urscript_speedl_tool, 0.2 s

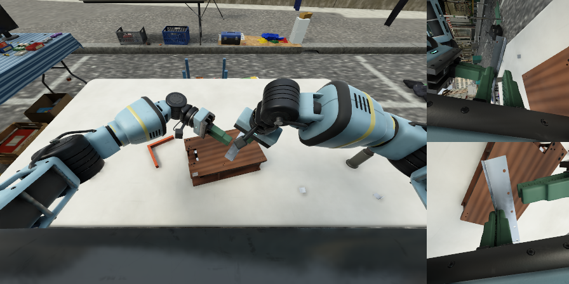R 103 386 310, -14 94 30, -83 -27 49, 1. L 46 390 316, 82 27 -50, -13 95 30, 16. Base. Camera 604, 0 78 62, 100 0 0

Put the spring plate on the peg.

speedl(in_tool([0.000, 0.000, 0.000, 0.00, 0.00, 0.00]), a=5) # right
rq_move(255) # right
speedl(in_tool([0.003, 0.004, 0.024, -0.01, 0.00, 0.02]), a=5) # left
rq_move(217) # left
set_base([0.000, 0.000, 0.00])
